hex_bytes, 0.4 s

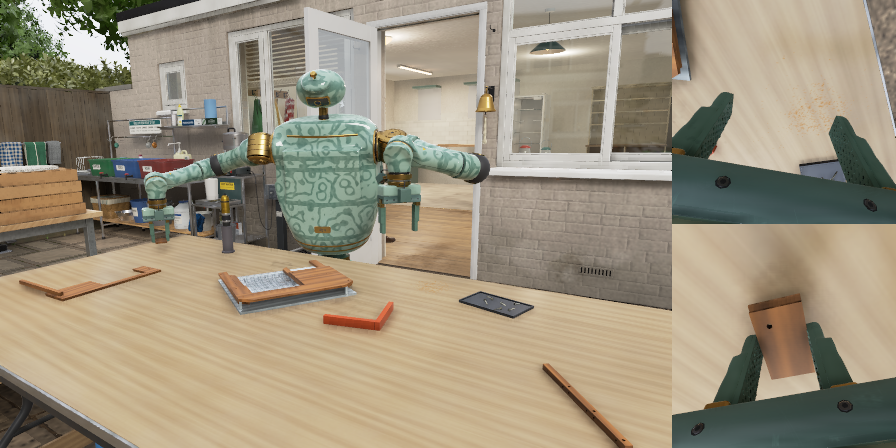R -680 378 1740, 0 100 0, 90 0 43, 40. L 170 260 1276, 0 100 0, 96 0 29, 86. Base. Camera 1182, 0 19 98, 100 2 0

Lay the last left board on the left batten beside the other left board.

55E87F68B800800800AE580080080080080080037D800800800
